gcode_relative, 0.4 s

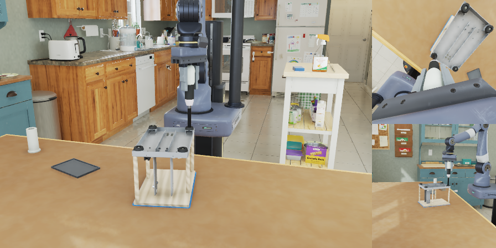R 408 87 300, 1 1 -100, 87 -49 0, 34. Base. Camera 1422 394 484, -92 -29 -28, -30 95 0

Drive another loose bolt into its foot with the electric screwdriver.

G91 G1 X0.0 Y-0.2 Z-1.7 A0.0 B0.0 C0.0 S0.1
